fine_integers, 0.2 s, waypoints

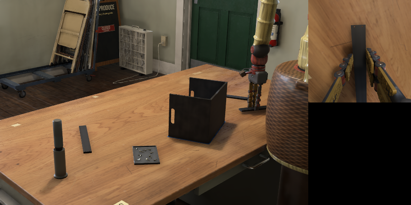R 458 -270 36, 0 0 -100, 89 -45 0, 30. Base. Camera -638 1502 778, 67 -66 -34, -70 -71 1
45750,-26985,3576,26778,16421,75,3039,0,0,0

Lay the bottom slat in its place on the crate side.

45660,-27188,7897,26790,16431,45,1965,0,0,0
